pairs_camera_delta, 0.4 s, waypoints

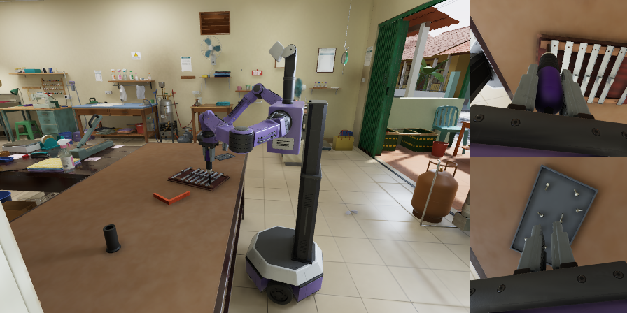R -79 -55 1763, -10 100 0, -95 -9 29, 14. L -138 11 1203, -1 95 33, -86 -18 48, 30. Base. Camera 581, 0 -95 -33

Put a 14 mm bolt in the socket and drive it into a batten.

R: position x=-1 y=+1 z=+0 rotation rx=+0.0 ry=+0.0 rz=-0.1 | L: position x=+0 y=+8 z=+3 rotation rx=+0.2 ry=+0.3 rz=-0.6 grip=-30 | base forward=+0 left=+0 turn_left=+0.0
